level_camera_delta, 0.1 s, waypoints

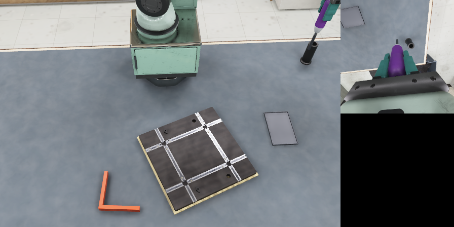R 547 756 979, -1 100 0, -9 0 100, 34. Camera 1071, 0 81 58, 100 0 0

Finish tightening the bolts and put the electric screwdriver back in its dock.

R542514560500500499490
